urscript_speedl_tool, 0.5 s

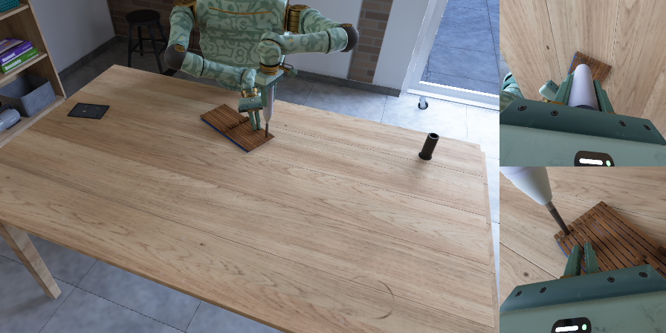R 32 921 1222, 19 64 -75, -97 0 -25, 9. L 71 766 1178, 0 100 0, -61 0 -79, 36. Base. Camera 948, 0 68 73, 100 -1 0

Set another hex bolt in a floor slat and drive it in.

speedl(in_tool([0.007, -0.001, -0.006, 0.00, 0.00, 0.00]), a=5) # right
rq_move(233) # right
speedl(in_tool([0.000, 0.000, -0.033, 0.00, 0.00, 0.00]), a=5) # left
rq_move(195) # left
set_base([0.000, 0.000, 0.000])
